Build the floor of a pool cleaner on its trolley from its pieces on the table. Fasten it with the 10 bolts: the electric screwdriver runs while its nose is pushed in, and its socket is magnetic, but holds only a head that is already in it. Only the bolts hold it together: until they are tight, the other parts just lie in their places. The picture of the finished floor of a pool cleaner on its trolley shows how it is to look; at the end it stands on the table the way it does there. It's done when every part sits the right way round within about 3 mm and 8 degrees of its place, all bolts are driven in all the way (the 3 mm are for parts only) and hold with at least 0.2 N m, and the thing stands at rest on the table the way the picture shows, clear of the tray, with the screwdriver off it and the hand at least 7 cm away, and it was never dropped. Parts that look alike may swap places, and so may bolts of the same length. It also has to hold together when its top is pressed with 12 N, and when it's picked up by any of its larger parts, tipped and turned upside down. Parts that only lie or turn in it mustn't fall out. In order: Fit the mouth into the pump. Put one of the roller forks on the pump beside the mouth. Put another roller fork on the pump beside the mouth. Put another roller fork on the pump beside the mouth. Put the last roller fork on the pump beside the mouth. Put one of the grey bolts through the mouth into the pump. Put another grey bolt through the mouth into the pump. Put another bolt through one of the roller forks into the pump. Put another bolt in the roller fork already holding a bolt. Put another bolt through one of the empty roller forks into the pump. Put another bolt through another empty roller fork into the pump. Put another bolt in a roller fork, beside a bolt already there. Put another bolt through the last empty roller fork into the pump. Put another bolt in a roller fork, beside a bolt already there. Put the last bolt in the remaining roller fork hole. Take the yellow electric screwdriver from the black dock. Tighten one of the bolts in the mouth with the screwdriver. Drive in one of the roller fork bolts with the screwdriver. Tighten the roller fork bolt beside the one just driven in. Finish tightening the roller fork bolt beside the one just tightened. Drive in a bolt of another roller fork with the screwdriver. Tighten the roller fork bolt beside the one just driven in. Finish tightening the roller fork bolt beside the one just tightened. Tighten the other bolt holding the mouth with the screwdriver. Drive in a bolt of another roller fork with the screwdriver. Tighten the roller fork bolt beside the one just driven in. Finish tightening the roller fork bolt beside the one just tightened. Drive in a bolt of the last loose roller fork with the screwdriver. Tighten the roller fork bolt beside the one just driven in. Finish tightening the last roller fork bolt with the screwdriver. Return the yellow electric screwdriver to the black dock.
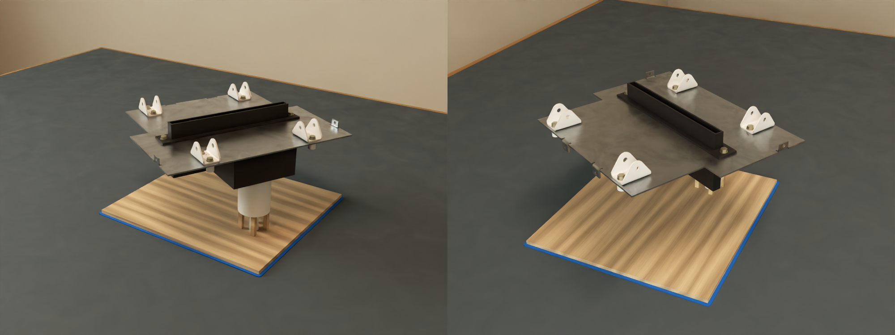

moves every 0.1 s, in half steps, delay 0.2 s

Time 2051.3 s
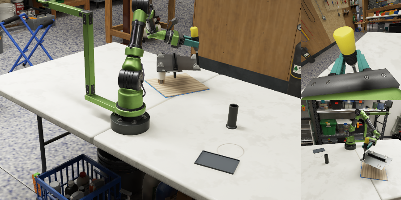C526 R570651733597524500500502400034e500592671

R510500500501500508500
R509498501501500508500
R509498501499500509500
R509498501499500509500
R509498501500500507500
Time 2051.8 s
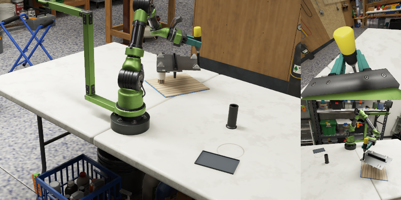C526 R573651734595531500500501400034e502592670

R509498501500500507500
R509500501500500507500
R507498500500500507500
R507498500500500507500
hold
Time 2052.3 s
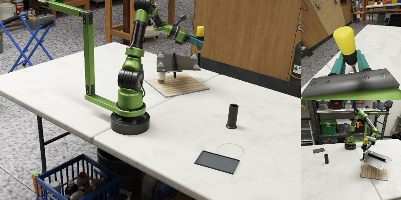C526 R575651734592538500500500400034e503591669

hold
hold
hold
hold
hold
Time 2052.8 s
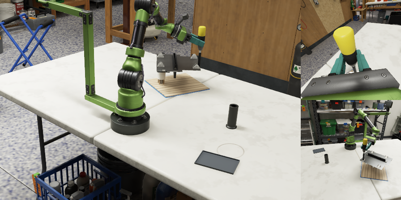C526 R576651734592540500500500400034e503591668

hold
R500500500
R498502499
R498504499
R498506499
R500506500
R500508500499500502500e510502500
R500510500
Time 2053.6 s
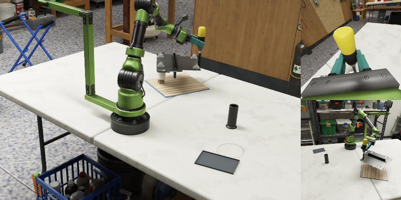C526 R576652734592540500500500400034e503591669

R498512499
R498512499
hold
hold
hold
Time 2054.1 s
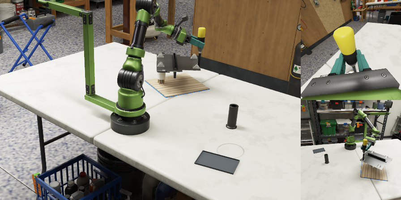C526 R576653734592539500500500400034e504592669

hold
hold
hold
hold
hold
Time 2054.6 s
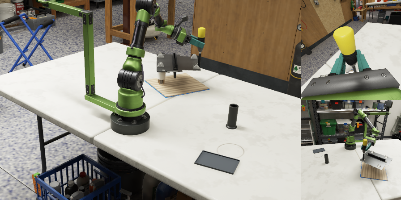C526 R576653734592539500500500400034e504592669

hold
hold
R498510499
hold
hold
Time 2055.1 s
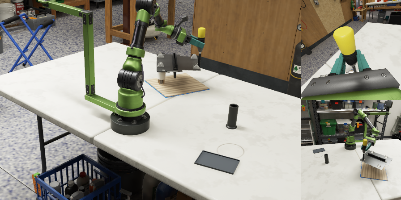C526 R576653734592539500500500400034e504592669

R500510500
hold
R498510499
R498510499
hold
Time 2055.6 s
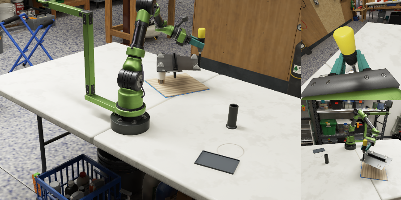C526 R576653734592540500500500400034e504592669

R500510500
hold
R498510499
R498510499
R498510499
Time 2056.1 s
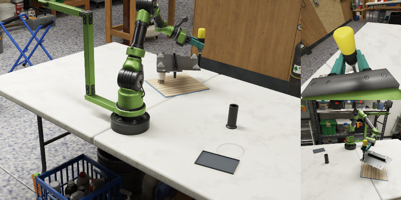C526 R576654734592539500500500400034e505592669

R498512499
hold
hold
hold
hold
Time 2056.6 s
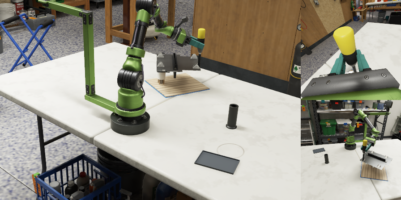C526 R576654734592539500500500400034e504592669

hold
hold
hold
hold
hold
